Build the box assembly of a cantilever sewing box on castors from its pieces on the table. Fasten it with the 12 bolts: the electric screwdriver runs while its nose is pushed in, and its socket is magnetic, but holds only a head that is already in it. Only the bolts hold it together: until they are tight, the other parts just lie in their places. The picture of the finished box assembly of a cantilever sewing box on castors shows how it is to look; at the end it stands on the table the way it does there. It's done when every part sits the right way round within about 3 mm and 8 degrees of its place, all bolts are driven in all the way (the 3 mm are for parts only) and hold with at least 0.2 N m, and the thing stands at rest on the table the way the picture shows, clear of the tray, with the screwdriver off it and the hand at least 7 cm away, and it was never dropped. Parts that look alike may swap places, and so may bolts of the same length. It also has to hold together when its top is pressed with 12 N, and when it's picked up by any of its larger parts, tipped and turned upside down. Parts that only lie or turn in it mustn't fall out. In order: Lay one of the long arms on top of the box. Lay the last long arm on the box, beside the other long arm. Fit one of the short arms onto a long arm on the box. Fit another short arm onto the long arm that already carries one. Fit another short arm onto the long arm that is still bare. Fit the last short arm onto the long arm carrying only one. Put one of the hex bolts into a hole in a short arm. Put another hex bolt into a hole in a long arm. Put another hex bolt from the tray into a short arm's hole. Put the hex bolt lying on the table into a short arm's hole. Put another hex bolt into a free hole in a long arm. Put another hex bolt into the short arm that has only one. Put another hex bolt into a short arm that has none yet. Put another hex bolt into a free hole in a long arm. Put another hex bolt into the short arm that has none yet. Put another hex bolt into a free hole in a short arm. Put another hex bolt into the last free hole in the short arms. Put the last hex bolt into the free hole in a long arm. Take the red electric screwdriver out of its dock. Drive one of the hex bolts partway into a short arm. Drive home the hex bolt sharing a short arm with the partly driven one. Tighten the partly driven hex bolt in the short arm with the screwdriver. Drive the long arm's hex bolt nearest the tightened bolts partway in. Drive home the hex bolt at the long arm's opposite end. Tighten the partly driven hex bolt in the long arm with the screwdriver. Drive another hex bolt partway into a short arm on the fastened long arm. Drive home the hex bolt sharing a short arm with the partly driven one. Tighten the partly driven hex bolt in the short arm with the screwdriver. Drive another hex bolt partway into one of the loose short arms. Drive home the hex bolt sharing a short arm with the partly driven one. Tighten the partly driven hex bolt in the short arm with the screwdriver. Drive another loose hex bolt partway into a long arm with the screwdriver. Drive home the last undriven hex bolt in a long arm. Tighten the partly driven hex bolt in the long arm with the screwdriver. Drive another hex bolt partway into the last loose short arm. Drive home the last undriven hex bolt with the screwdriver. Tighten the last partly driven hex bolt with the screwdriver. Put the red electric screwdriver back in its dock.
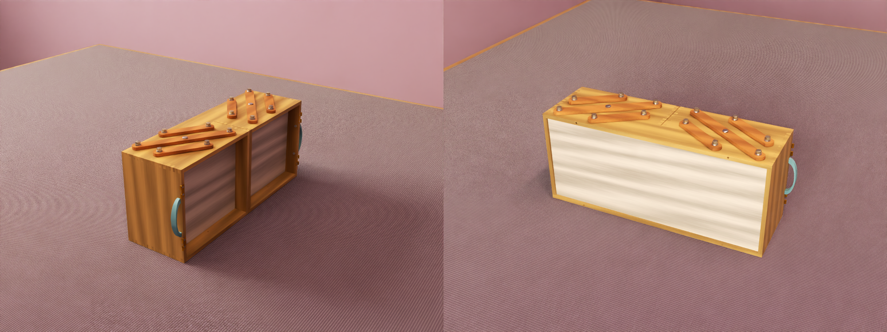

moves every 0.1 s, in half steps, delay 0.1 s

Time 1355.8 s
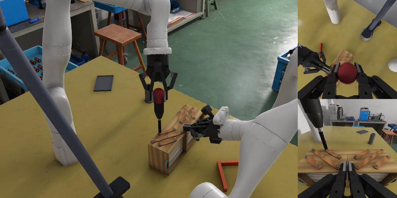C537 R528699475423536552556500583003e594595411 L502659469502586450400501499036e433561487

R501508498
R500510497
hold
hold
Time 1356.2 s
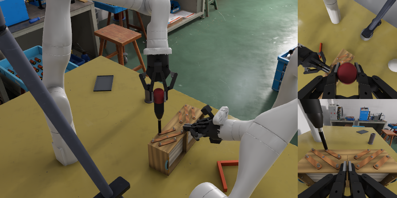C537 R528699475423536552556500583004e594595411 L502659469502586450400501499036e433561487

L498508499
hold
hold
hold
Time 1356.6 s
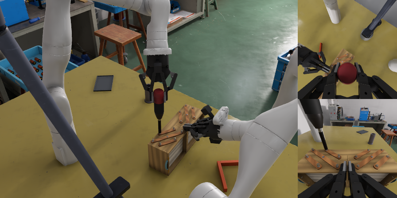C537 R528699475423536552556500583004e594595411 L502659469502587450400502499036e432561487

hold
hold
hold
R501508498
